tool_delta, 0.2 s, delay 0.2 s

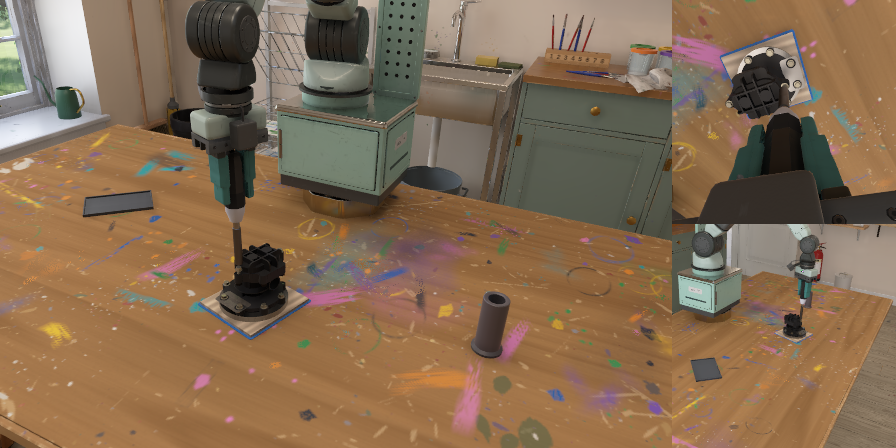R -140 326 710, 1 100 0, -75 0 -66, 30. Camera 545, 2 47 88, 100 -3 0

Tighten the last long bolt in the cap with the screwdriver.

R501502503500500500470
